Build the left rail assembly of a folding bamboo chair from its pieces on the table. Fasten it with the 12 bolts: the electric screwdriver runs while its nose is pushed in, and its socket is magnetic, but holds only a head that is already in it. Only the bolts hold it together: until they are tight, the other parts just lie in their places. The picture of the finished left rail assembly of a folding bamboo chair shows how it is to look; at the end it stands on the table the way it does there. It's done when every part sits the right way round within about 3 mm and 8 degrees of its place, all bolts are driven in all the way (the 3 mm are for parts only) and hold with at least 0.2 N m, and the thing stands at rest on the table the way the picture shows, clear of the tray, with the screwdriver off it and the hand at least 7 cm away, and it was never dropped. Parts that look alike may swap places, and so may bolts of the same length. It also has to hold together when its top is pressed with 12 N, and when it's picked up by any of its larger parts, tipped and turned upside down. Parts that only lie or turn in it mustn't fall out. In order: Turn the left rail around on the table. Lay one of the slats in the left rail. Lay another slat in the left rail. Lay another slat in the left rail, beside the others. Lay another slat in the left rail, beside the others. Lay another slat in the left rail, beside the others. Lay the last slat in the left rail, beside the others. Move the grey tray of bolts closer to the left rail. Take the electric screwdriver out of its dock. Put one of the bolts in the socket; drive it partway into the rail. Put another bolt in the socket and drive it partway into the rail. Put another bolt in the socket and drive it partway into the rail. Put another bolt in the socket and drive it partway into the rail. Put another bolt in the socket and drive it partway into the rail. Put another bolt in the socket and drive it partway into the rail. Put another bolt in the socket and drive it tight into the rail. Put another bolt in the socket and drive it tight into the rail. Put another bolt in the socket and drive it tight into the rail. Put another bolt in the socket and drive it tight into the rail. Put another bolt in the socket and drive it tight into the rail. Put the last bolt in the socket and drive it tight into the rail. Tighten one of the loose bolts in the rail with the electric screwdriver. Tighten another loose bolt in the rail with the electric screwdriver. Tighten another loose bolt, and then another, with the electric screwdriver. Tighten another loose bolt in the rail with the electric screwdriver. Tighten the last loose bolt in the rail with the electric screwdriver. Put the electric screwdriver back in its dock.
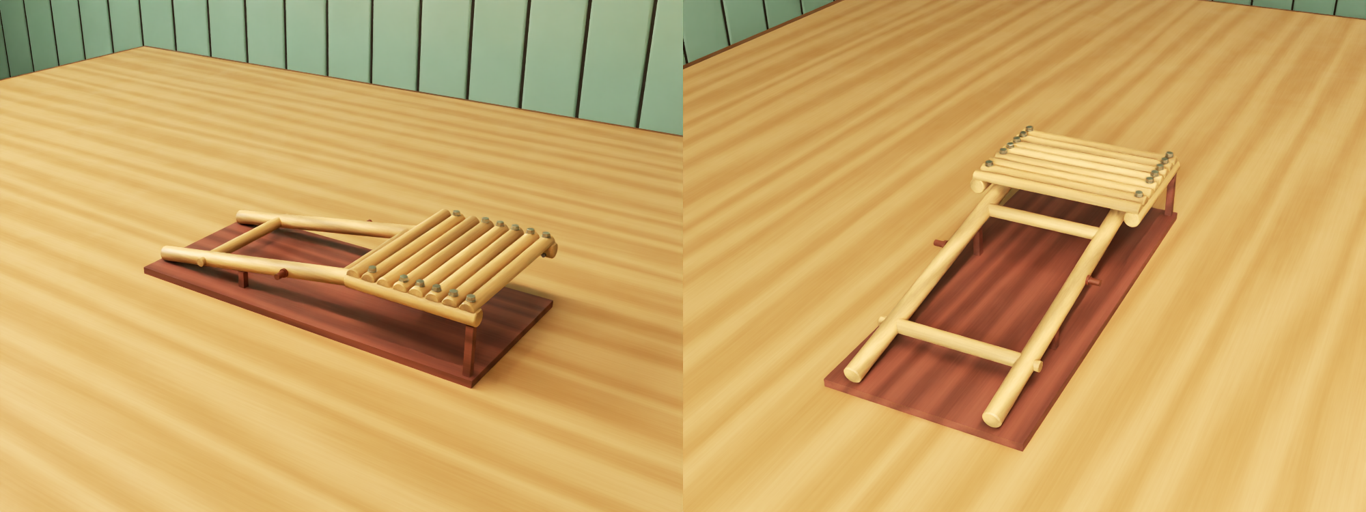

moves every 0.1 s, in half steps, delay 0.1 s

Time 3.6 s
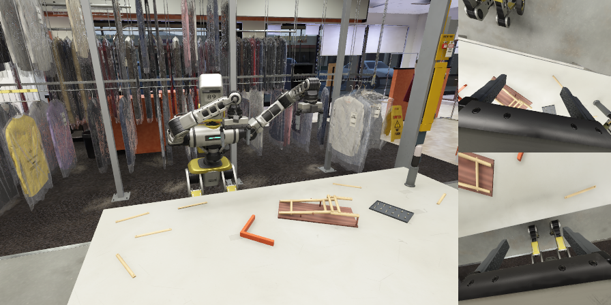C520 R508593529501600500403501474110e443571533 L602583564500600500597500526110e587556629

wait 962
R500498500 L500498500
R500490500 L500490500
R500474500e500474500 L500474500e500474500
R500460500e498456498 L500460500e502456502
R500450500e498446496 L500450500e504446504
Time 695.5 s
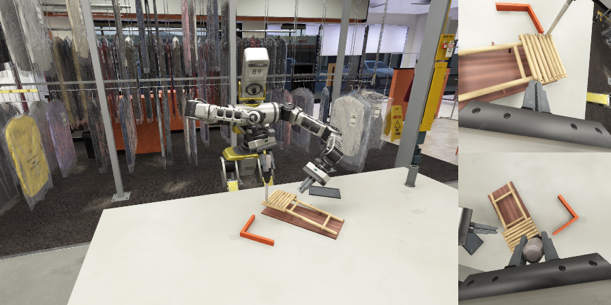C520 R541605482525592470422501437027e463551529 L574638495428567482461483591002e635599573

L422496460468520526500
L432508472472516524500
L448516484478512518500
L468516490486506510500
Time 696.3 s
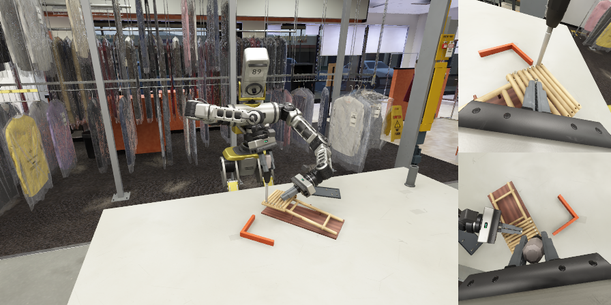C520 R541605482525592470422501437027e463552529 L556641487414547479476500597002e621609569

L500512500
hold
hold
hold
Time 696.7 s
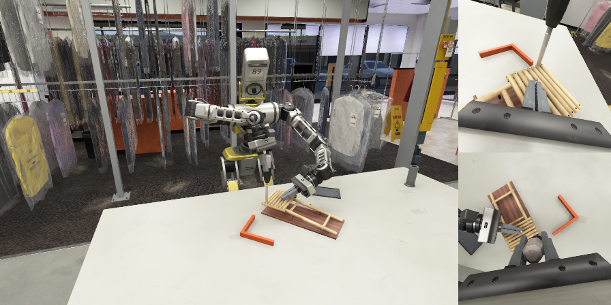C520 R541605482525592470422501437027e463552529 L556641487414546479476500597002e621609569

hold
hold
hold
hold
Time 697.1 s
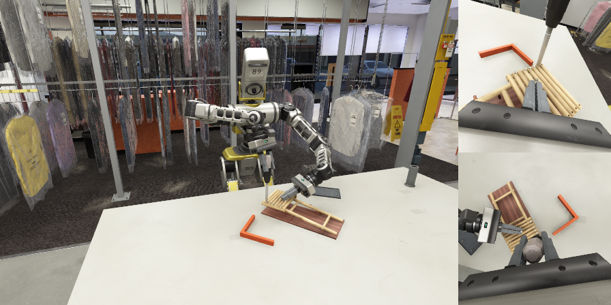C520 R541605482525592470422501437027e463552529 L556641487414546479476500597002e621609569

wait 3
R500504498
R500502498
R500498498
R500490498
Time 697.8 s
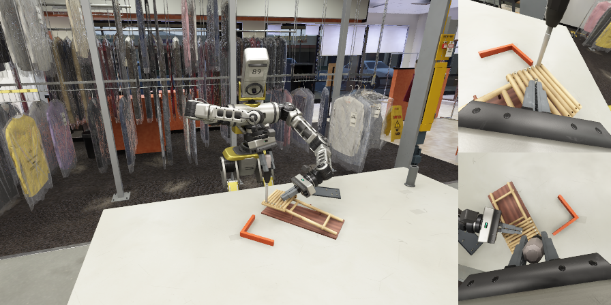C520 R541605482525592470422501437027e463552529 L556641487414546479476500597002e621609569

R500476498 L500510502
R502458500 L502508502
R508452506 L504502504
R518448512e516470506 L510494506500500500500
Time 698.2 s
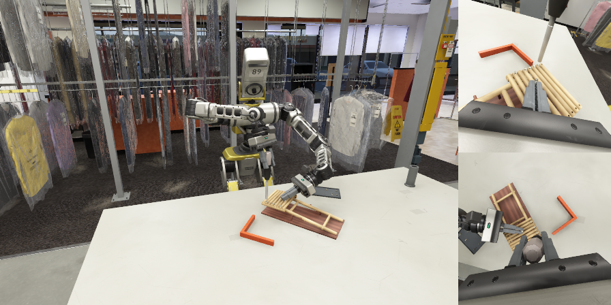C520 R541600482525592471422501437027e463550530 L556641487414546479476500597002e621609569

R530450522 L522484516500500506500
R544454534 L534480528498500512500
R560464544 L548482544496500520500
R572470554 L558484556494502526500
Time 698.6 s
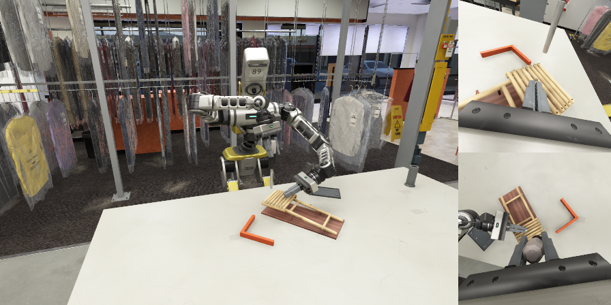C520 R549589488525592471422501437027e470543531 L562638492411541478476500597002e629611576

R576474556e558472508 L564486568492502528500
R574478556 L564484572494500528500
R570482552 L554480568496500522500
R566486548 L542480556496502516500e534502556
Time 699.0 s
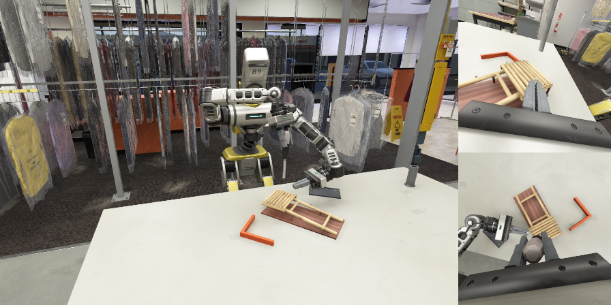C520 R564584499525592471422501437027e480539532 L575635505406523476476500597002e637616589

R560496544 L530486542498502512500
R554502542 L518490528498500508500
R546504534e540492512 L508496512
R536504526
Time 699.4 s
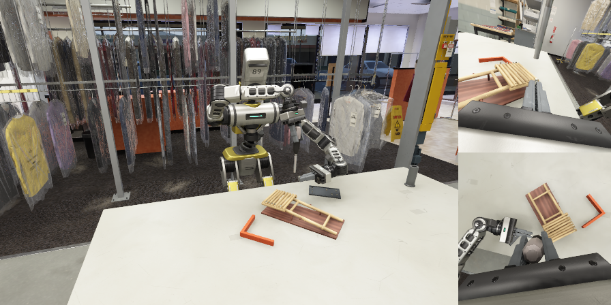C520 R577583509525592471422501437027e492537535 L582632515404514476476500597002e643617600

R524504518 L500500500
R514502512
R506500504
hold
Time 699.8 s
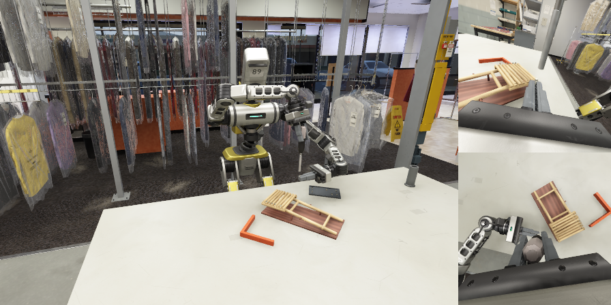C520 R584584514525592471422501437027e498536536 L582631515404513476476500597002e643617600

hold
hold
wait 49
R500504500
R500510500
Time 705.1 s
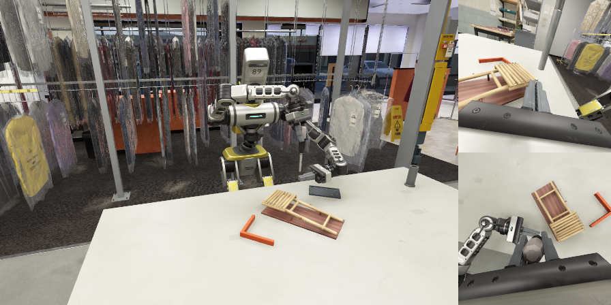C520 R584584513525592471422501437027e498536536 L582631515404513476476500597002e643617600

R500518498
R500522498
R502520500
R502514500
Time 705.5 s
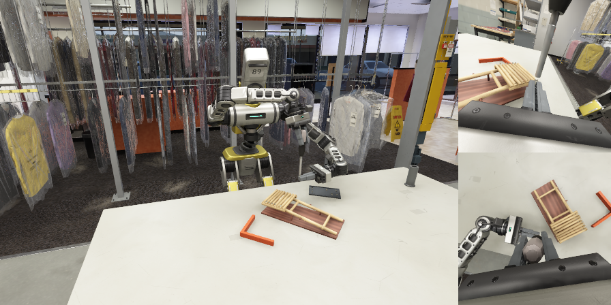C520 R584589513525592471422501437027e498538535 L582631515404513476476500597002e643617600

R500510500
R498510500
R498512500
R498514500
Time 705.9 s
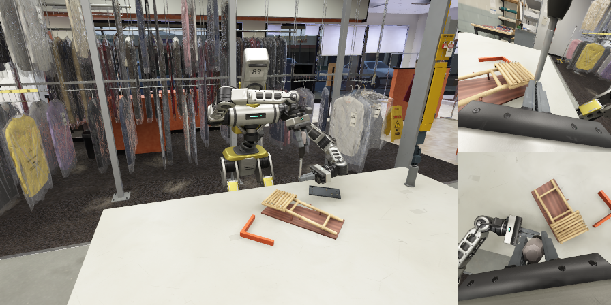C520 R584591513525592471422501437027e498539535 L582632515404514476476500597002e643617600

R498514500
R498512500
R500510500
hold
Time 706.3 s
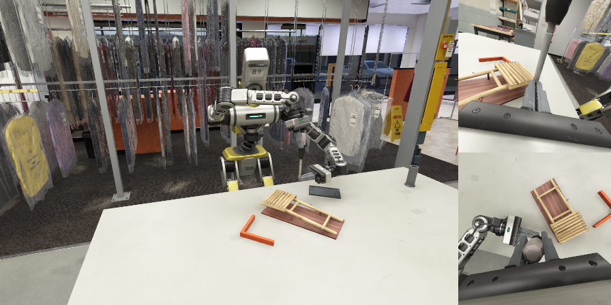C520 R584592513525592471422501437027e498539534 L582632515404514476476500597002e643617600

R500502500
R500496500
R502494500
R502494500
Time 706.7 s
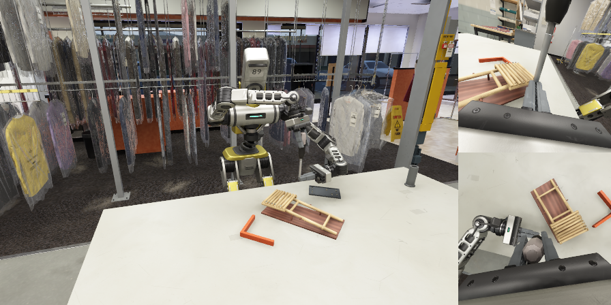C520 R584591513525592471422501437027e498539534 L582631515404514476476500597002e643617600

R500496502 L500500500
R500496502
hold
hold
hold
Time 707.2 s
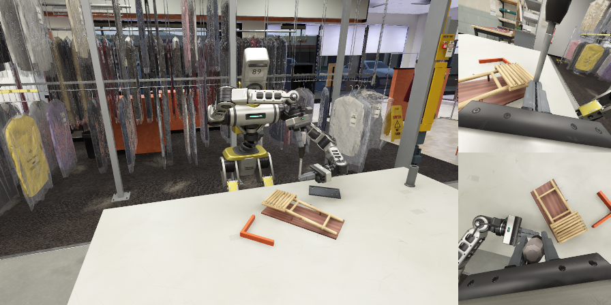C520 R584590513525592471422501437027e498539535 L582631515404513476476500597002e643617600

hold
hold
hold
hold
hold
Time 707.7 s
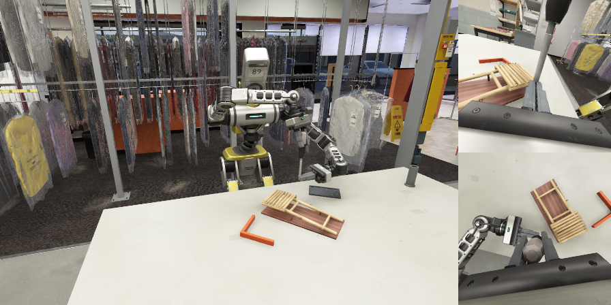C520 R584590513524592471422501437027e498539535 L582631515404513476476500597002e643617600

hold
hold
hold
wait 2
L498502500500500500514
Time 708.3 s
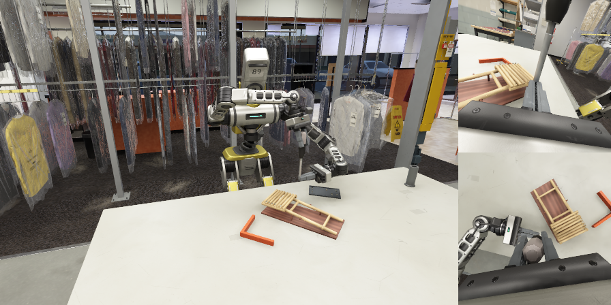C520 R584590513524592471422501437027e498539535 L582631515404513476476500597002e643617600

L498502500500500500512
hold
hold
L502498500
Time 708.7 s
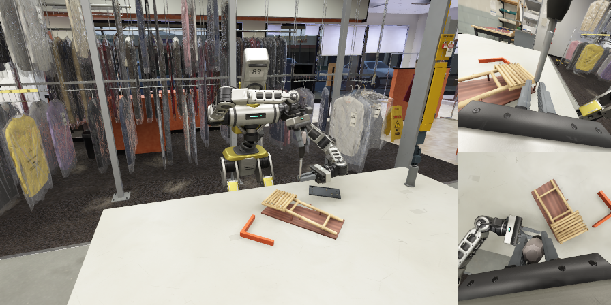C520 R584590513525592471422501437027e498539535 L582631515404513476476500597014e643617600

L510496502
L518496506500502498500
L526498508496502494500
R498500498 L534498508492502490495
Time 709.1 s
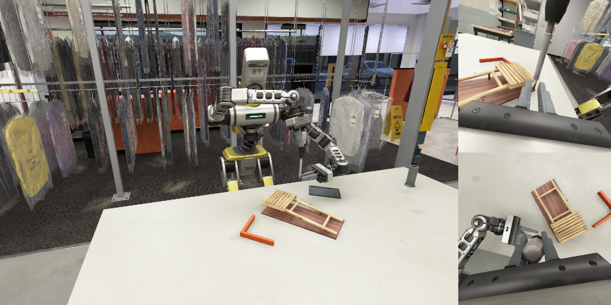C520 R584590513525592471422501437027e498539535 L584631516404514477477501597014e644616600

R490500494e492494500 L538496510484506482500
R478498488 L540498508476510472500
R462498476 L534500506468512462500
R446502466 L530502504464516456500
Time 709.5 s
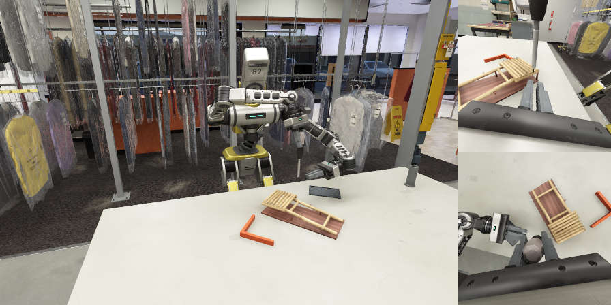C520 R579590510525592471422501437027e494539534 L594631518407531479485523596008e648610602

R430502456 L528502504464520454500
R420504452e428506492 L528500504464524452500
R416504450 L532500502466526452500
R418504452 L532502504468530454500
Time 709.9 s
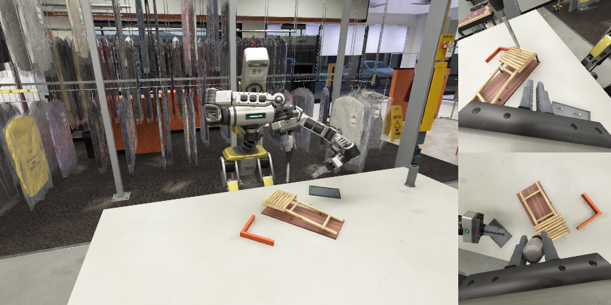C520 R565591501525592471422501437027e482540532 L599631519418554482511546588008e651605601

R424510454 L532506504470534456500
R432516458e446514502 L534510502472536456500
R438520462 L534514502476538456500
R446522468 L532518504478540456500
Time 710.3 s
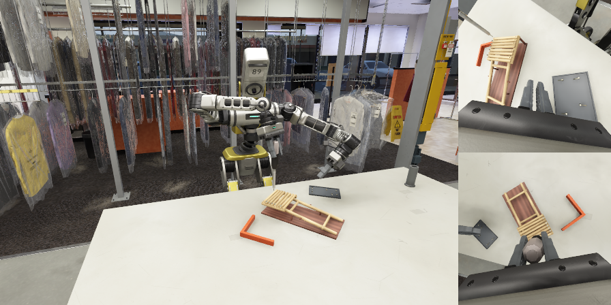C520 R548594490525592471422501437027e468544531 L607632519437576486550553568008e652600598

R456522474 L532524504480542458500
R466518480 L534528504484544458500
R476512486 L534528506488546458500
R484508492 L534528504490548460500
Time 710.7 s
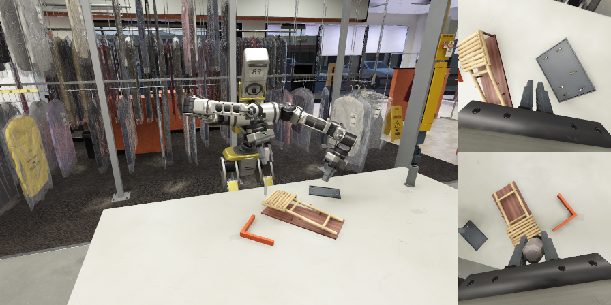C520 R539599484525592471422501437027e460548531 L615639521465593493587535535008e652596594

R494502496 L536526504494550462500
L536524504498548462500
L532522504500542466500
R500496502498500500500 L524518502500534474500
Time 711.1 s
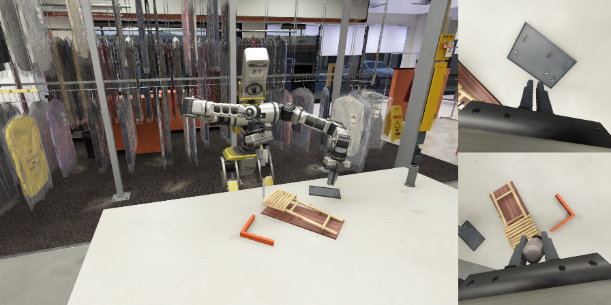C520 R538600484525592471422501437027e459549531 L622643521488599498599512503008e651595591

L518514502500524482500
L512508502500516488500
L506502500500508494500
hold
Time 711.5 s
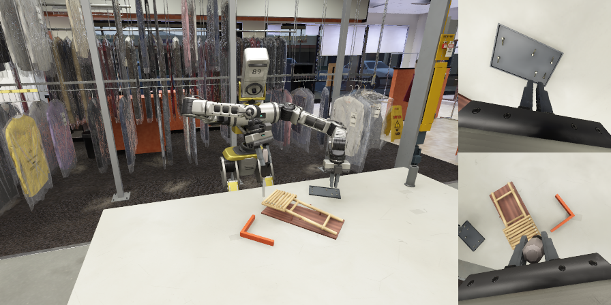C520 R538600484525592470422500437027e459549531 L626646522501600499599499486008e650594590

hold
hold
hold
hold
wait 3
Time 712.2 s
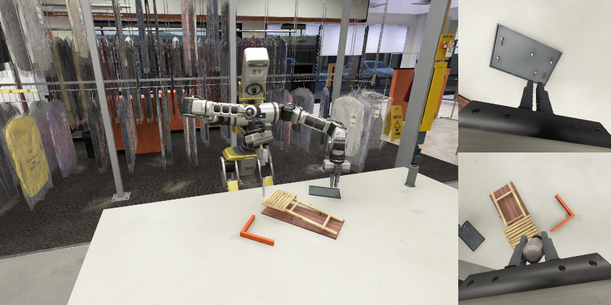C520 R538600484525592470422500437027e459549531 L626646522501600500599499486008e650594590

hold
hold
hold
hold
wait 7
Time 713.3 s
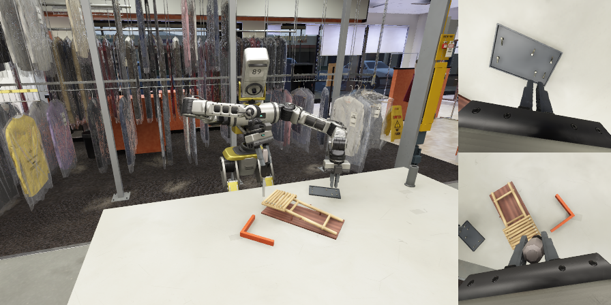C520 R538600484525592470422500437027e459549531 L626646522501600500599499486008e650594590

hold
hold
hold
hold
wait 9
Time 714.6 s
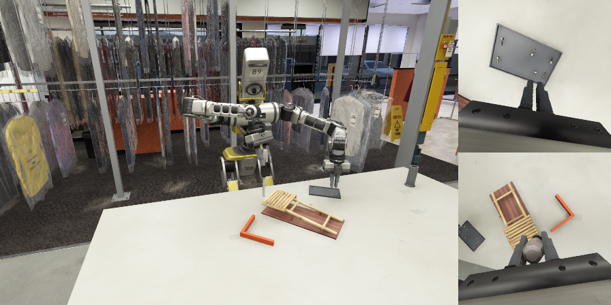C520 R538600484525592470422500437027e459549531 L626646522501600500599499486008e650594590

hold
hold
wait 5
R502500500 L500504500
R502502500 L500518500
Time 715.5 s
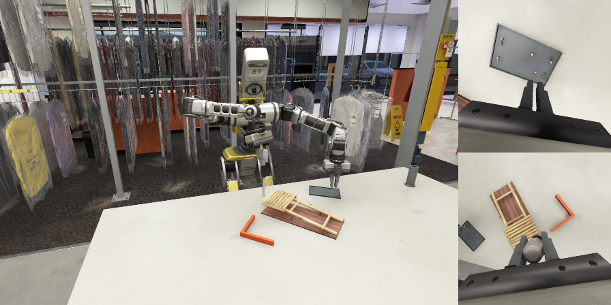C520 R538600484525592470422500437027e459549531 L626646522501600500599499486008e650594590

R500506500 L500534498
R500508500 L498546498
R500508500 L498548502
R500508500 L500536502
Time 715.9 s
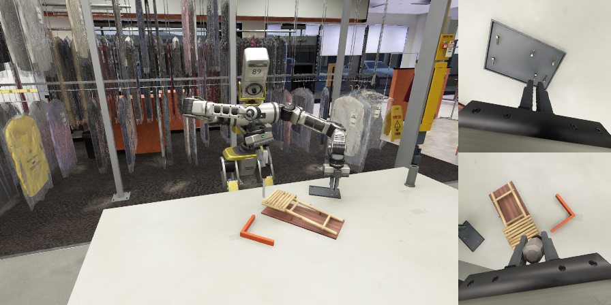C520 R538601484525592470422501437027e459550531 L626654521501600500599499486008e649597590

R500506500 L500520500
R500506500 L498510500
R500504500
R502502500
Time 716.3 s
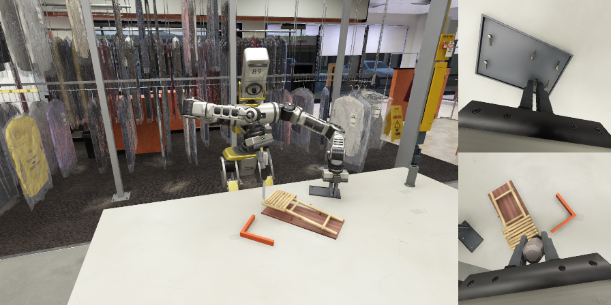C520 R538603484525592470422500437027e459550531 L626658521501600499599499486008e649598590

L500506502502500500497
hold
L502504502500500500497
hold
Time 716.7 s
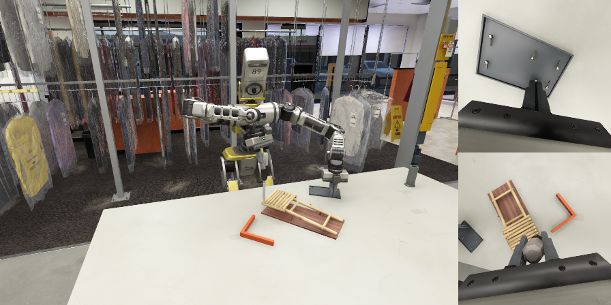C520 R539603484525592470422500437027e459550531 L625658521501600500599499486002e649598590

hold
L502504502500500500504
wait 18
R502500498
hold
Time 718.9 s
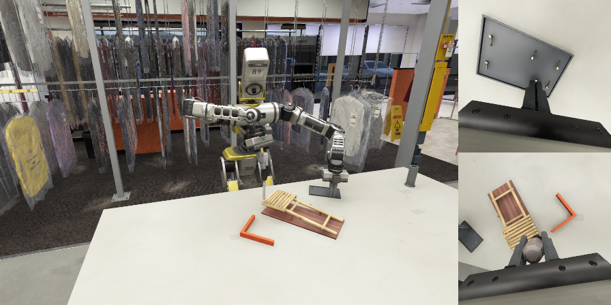C520 R539603484525592470422500437027e460550530 L625658521500600499599500485002e649598590

hold
R502500500
hold
R500502500
R500504500
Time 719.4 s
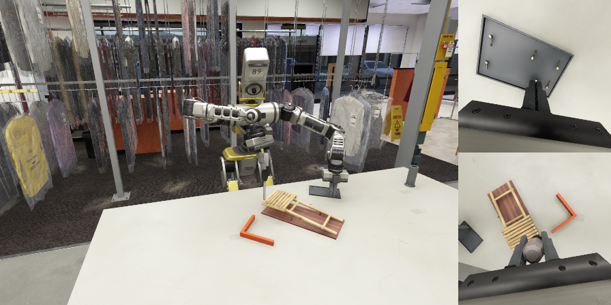C520 R539604483525592470422500437027e460551530 L625658521500600499599500485002e649598590

R500504500
hold
R500504500
hold
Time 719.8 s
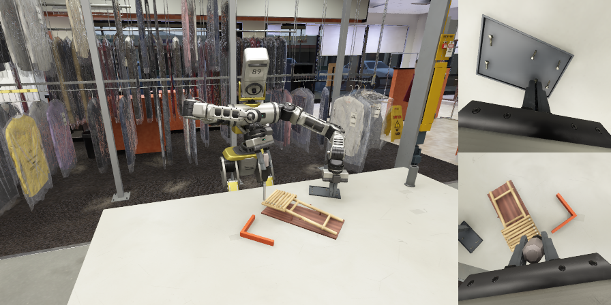C520 R539604483525592470422500437027e460551530 L625658521500600499599500485002e649598590

hold
hold
hold
hold
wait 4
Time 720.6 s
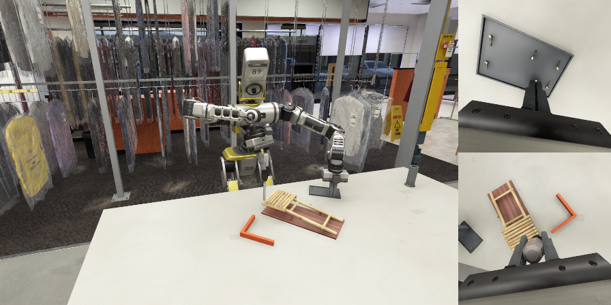C520 R539604483525592470422500437027e460551530 L625658521500600499599500485002e649598590

R500504502
R498504502
Re500494502
R496504502
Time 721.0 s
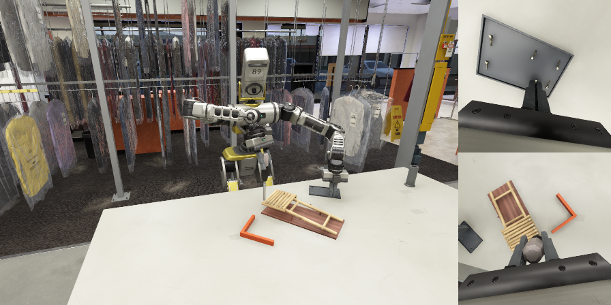C520 R539604484525592469422500437027e459550531 L625658521500600499599500485002e649598590

R496504502
hold
R498504496
hold
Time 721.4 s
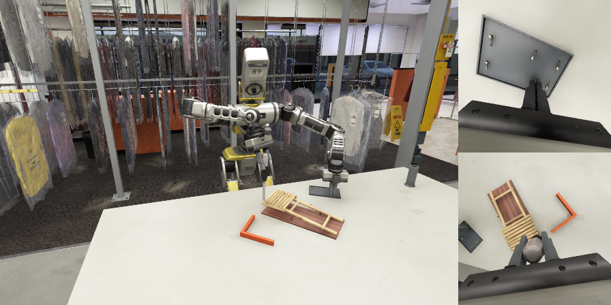C520 R538604484525592470422501437027e459550531 L625658521500600499599500485002e649598590

R502502496
R502502498
R504502500
hold
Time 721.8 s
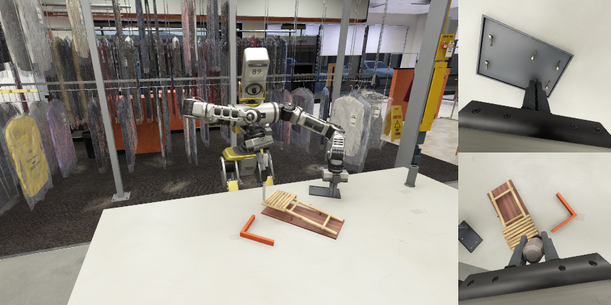C520 R539604484525592470422501437027e460550531 L625658521500600499599500485002e649598590

R502502502
R500502502
R498502502
hold
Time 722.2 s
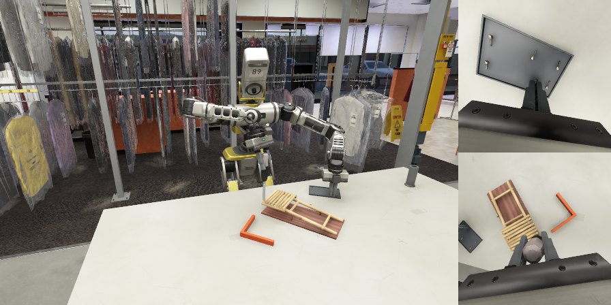C520 R539604484525592469422500437027e460550531 L625658521500600499599500485002e649598590

hold
R500502500
R500502498
hold
hold
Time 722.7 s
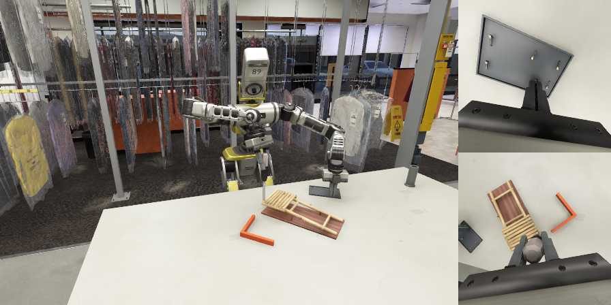C520 R538604484525592470422500437027e459550531 L625658521500600499599500485002e649598590

hold
hold
hold
hold
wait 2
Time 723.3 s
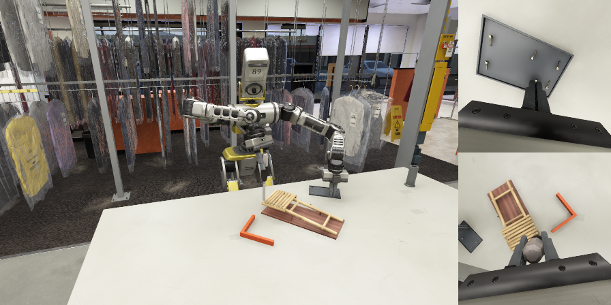C520 R538604484525592470422501437027e459550531 L625658521500600499599500485002e649598590

L502502500502496500500
L500494502502492504500
R502504498 L496480500500484510500
R500506500 L486466494498472514500
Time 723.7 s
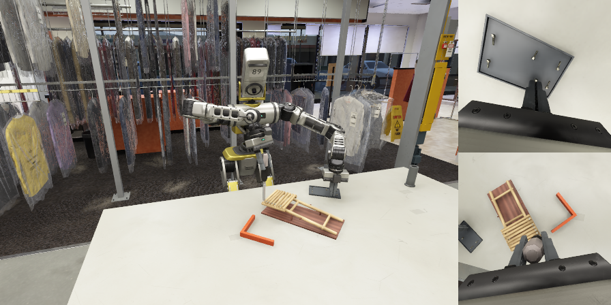C520 R538604484525592470422501437027e459550531 L625657522498600500599502490002e649598590

R500508500 L470462484500462520500
R500508498 L450466474502454528500
R500508498 L434474466504448532500
L426480462508444534500
